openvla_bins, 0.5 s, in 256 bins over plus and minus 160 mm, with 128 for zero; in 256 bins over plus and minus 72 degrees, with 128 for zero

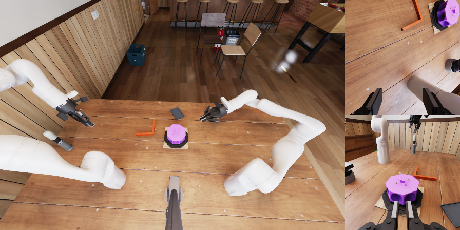R 203 20 822, -90 43 9, -30 -75 59, 12. L -448 44 671, 43 69 59, 80 1 -60, 62. Camera 819, 0 -62 -79

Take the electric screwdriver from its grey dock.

128 128 128 128 128 128 35 48 128 110 124 88 114 186
